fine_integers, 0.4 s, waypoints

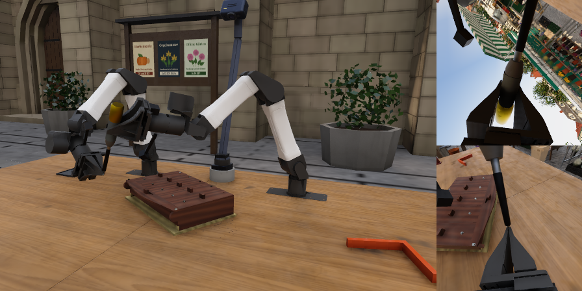R 407 -231 108, 34 77 -54, 93 -37 6, 2. L 438 -160 245, 72 -66 20, 67 62 -41, 29. Camera 1119 433 368, -91 -37 -19, -38 93 1
40664,-23056,10802,-19541,-13791,-11247,188,43767,-15994,24461,2268,14254,-9705,2896

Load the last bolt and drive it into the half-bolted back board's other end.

40714,-22891,10923,-19436,-13858,-11342,20,43760,-16001,24447,2289,14267,-9713,2433
